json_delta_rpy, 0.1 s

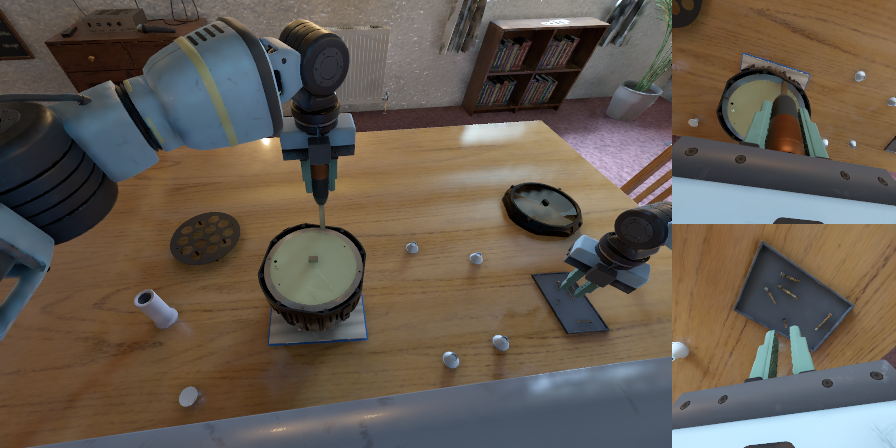R 387 -562 64, 0 0 -100, -75 -66 0, 16. L 541 -29 285, 1 0 -100, 0 -100 0, 30. Base. Camera 148 -10 626, 65 -8 -75, -12 -99 0

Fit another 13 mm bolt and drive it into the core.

{"left": {"grip": 0.00}}
